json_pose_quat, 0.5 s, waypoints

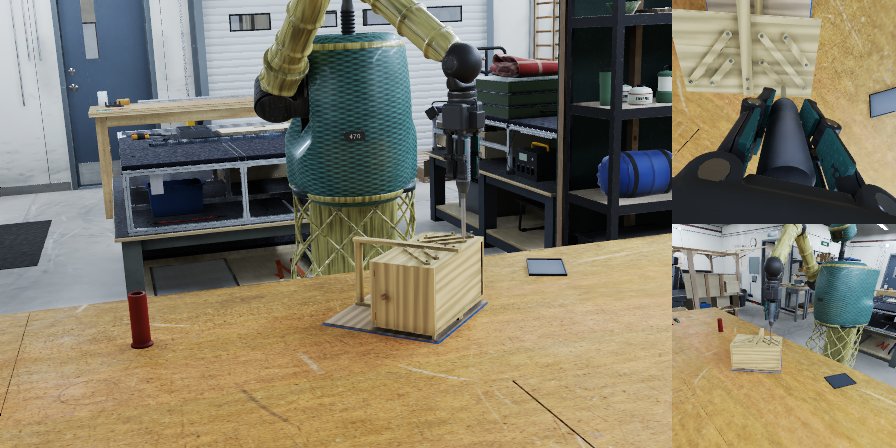R 741 212 325, 0 0 -100, -69 72 0, 31. Base. Camera 2517 -99 626, -97 1 -22, 3 100 -5
{"arm": {"position": [0.741, 0.212, 0.325], "rotation": [0.002, 0.375, -0.927, 0.000], "gripper": 0.031}, "base": [0.000, 0.000, 0.000]}

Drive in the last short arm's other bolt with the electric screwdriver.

{"arm": {"position": [0.740, 0.213, 0.325], "rotation": [0.001, 0.375, -0.927, -0.001], "gripper": 0.023}}
